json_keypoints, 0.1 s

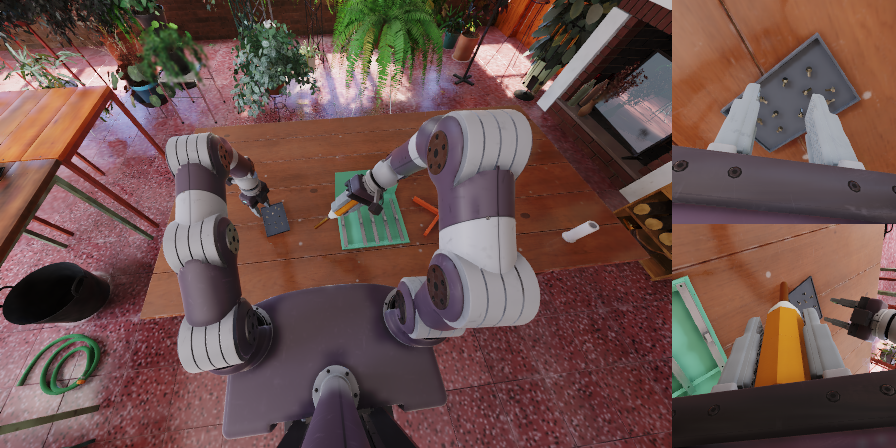R 382 -67 1003, 0 64 -76, 0 76 64, 35. L 532 222 830, 0 0 -100, 80 -59 0, 43. Base. Camera 9 -8 1568, 49 -6 -87, -12 -99 0
{"right": {"points": [382.5, -144.2, 1094.8, 381.9, -87.9, 985.3, 382.1, -45.8, 1020.8]}, "left": {"points": [532.4, 222.8, 950.2, 557.3, 203.7, 830.2, 506.5, 241.2, 830.3]}, "base": [0.0, 0.0, 0.000]}

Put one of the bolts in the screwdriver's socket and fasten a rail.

{"right": {"points": [382.4, -144.6, 1095.5, 381.8, -84.4, 989.3, 381.9, -49.9, 1018.5]}, "left": {"points": [534.2, 224.0, 941.0, 544.4, 207.0, 821.2, 514.7, 229.5, 821.3]}, "base": [-0.1, 0.1, 0.000]}
